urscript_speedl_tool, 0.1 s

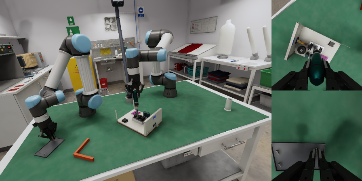R -604 564 676, 2 100 7, 21 -7 97, 7. L -31 361 798, 0 100 -1, -96 0 27, 30. Camera 1360, -3 38 92, 100 8 0

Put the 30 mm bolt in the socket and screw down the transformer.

speedl(in_tool([-0.021, 0.008, 0.000, 0.25, 0.01, 0.00]), a=5) # right
rq_move(242) # right
speedl(in_tool([0.000, 0.000, 0.000, 0.00, 0.00, 0.00]), a=5) # left
rq_move(196) # left
